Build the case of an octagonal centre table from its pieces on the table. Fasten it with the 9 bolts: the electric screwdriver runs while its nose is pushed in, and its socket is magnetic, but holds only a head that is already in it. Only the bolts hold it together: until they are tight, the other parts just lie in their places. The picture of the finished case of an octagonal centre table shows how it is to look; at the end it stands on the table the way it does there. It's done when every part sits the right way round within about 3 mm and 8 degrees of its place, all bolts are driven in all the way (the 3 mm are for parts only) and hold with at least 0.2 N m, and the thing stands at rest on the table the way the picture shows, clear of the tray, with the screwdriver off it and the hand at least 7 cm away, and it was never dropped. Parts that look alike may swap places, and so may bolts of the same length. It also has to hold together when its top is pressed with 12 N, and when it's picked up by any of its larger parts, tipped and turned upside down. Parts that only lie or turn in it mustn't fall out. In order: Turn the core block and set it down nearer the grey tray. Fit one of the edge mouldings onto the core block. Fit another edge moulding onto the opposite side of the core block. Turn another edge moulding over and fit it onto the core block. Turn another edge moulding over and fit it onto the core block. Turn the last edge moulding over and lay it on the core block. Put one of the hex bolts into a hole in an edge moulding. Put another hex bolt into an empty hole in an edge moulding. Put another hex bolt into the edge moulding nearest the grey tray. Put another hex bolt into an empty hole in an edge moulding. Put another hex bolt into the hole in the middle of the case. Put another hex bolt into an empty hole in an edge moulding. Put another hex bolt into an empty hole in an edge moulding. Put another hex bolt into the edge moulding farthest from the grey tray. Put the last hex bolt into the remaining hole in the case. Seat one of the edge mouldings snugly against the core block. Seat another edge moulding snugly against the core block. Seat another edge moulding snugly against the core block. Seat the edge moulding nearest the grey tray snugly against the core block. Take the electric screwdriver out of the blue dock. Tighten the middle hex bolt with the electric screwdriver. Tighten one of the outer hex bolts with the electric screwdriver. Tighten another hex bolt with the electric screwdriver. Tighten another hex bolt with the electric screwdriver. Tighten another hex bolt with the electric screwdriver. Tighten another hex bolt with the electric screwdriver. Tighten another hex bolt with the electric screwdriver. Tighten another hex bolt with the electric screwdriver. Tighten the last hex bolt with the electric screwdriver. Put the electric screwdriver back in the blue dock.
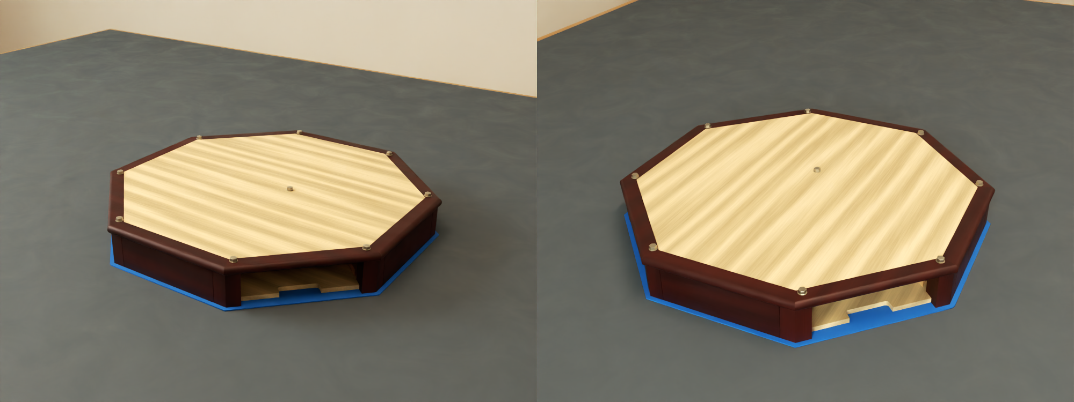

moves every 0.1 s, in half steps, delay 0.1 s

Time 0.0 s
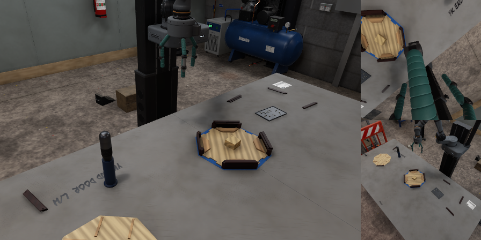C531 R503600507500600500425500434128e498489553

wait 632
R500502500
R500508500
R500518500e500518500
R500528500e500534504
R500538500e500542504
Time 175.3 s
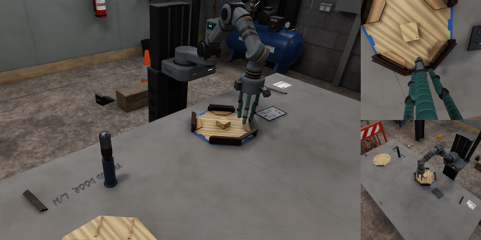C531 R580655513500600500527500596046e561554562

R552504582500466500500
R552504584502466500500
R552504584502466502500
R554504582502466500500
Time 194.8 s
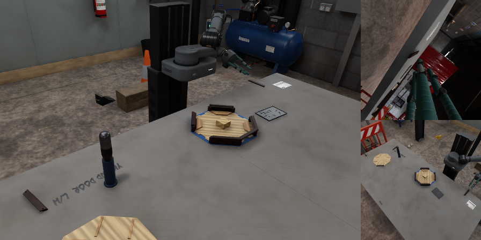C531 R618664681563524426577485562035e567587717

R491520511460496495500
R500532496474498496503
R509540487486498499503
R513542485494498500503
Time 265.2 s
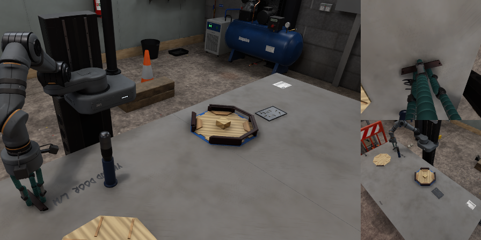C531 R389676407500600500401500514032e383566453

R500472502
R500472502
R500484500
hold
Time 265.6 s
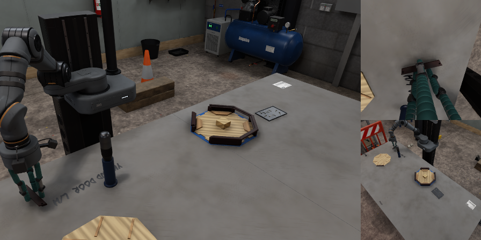C531 R389670407500600500401500514032e383563456

R500500500
hold
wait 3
B500503500
B500514500
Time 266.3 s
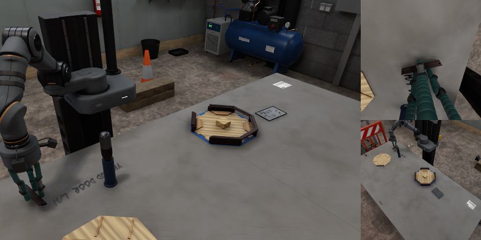C531 R389670407500600500401500514032e383563456

B500530500
B500544500
B500551500
B500551500
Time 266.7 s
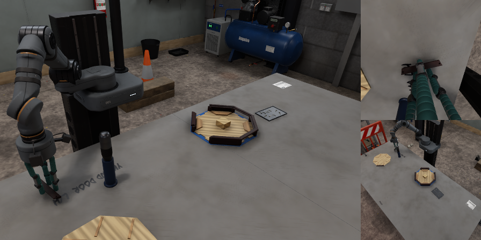C531 R400670417500600500401500514032e392563463

B500543500
B500530500
B500514500
hold
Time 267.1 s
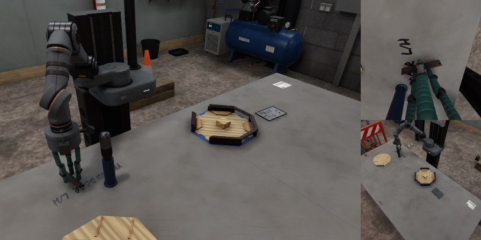C531 R413670428499600499401499514032e406563476

hold
hold
hold
hold
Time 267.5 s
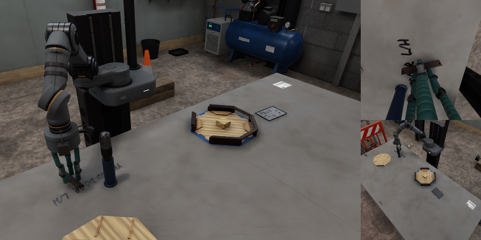C531 R412670427500600500401500514032e406563476

hold
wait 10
R500498500
R502482504
R507462510
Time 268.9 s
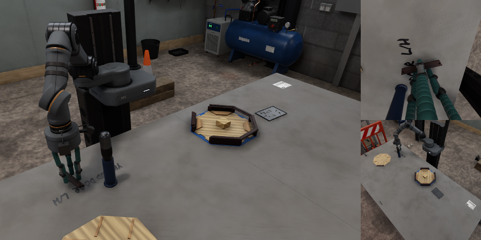C531 R412670428500600500401500514032e407563476

R510456525
R513462543
R519476567502502500500
R526490588
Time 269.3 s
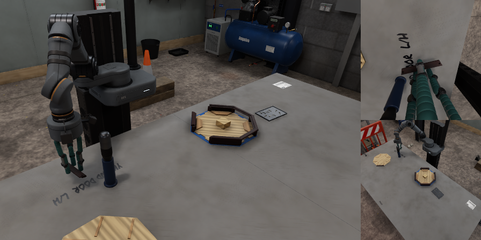C531 R414662433500600499401500514032e407556483

R529498600502502500500
R530500602502502500500
R528500602502504500500
R529500600
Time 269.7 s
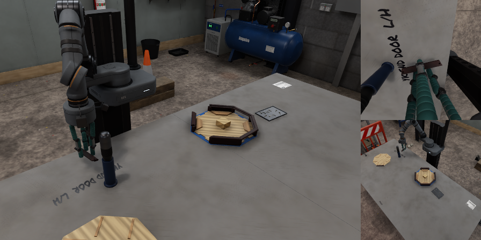C531 R420661453499600499401500516032e408548497

R533500596
R537500596504502500500
R543500593504504498500
R549500589
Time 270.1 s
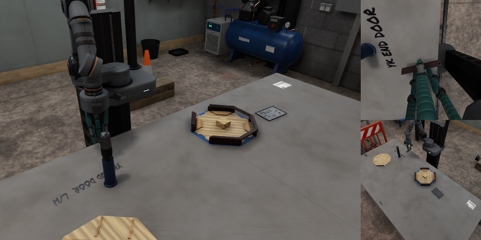C531 R427661475499600499402499517032e410543511

R554500586504502500500e507498542
R558500584504502500500
R566500579e518502531
R572498577502502498500
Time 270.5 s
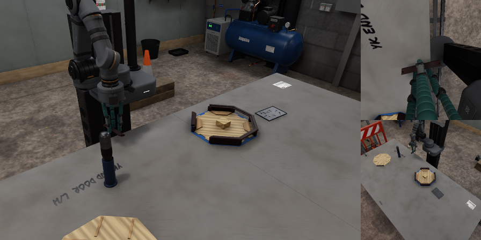C531 R438661494499600499402499520032e411541520

R582502582504504498500
R586502574
R583502568504502498500
R579500570
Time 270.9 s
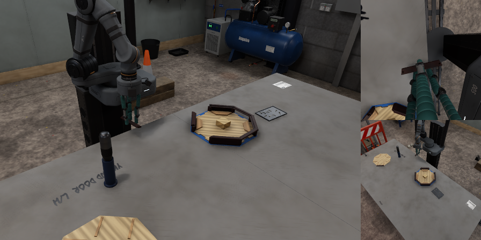C531 R454660510499600499402499521032e419542524

R581500570502502498500e558506502
R585500566502504498500e570504497
R583502566e576504498
R581500570502502500500e581504504
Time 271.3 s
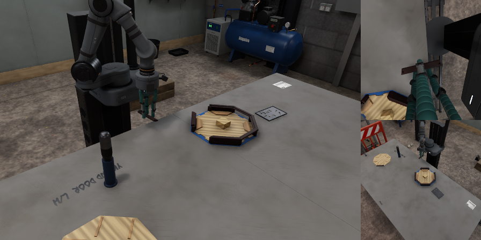C531 R472661524499600499403500523032e432543525

R579500572502502500500
R581500572502502498500
R579500572502502498500
R579500570500502498500
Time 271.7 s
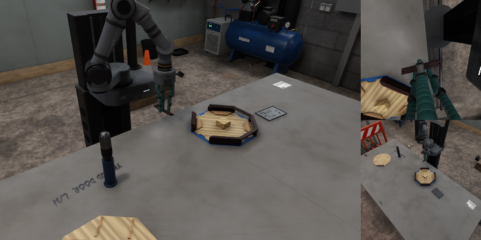C531 R489661540499600499403499525032e449546528

R581500568500502498500
R581500568502502498500
R579500566502502498500
R579500566
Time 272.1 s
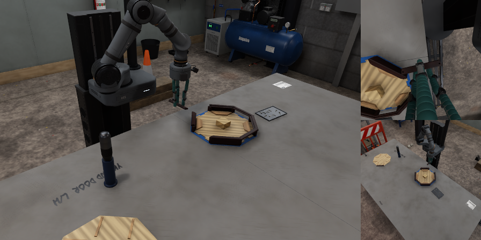C531 R507661555499600499404499527032e465551536

R579500568500502498500
R579500568500504498500
R579500566
R581500566502502498500
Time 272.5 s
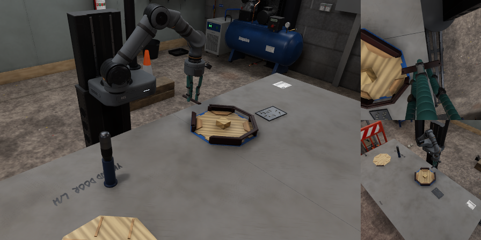C531 R524660570499600499404499529032e480558545

R581502568502502498500
R579502568
R579500570500502496500
R579500570
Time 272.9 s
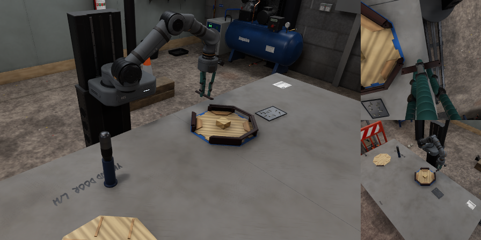C531 R542661585499600499405499531032e496566555

R575504565500502498500
R564510557502502498500
R545520539502502496500
R526532522
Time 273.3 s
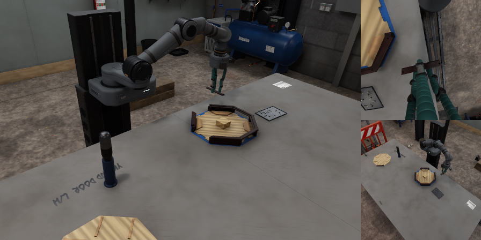C531 R558662599499600499405499532032e511574568

R513546509
R504554504
R500544500
R498530498
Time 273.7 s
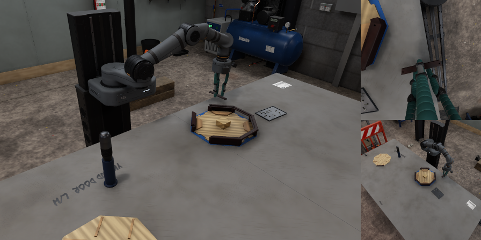C531 R561671602500600499406500533032e514581571

R500518498
R500512500
R500506500
R500502500
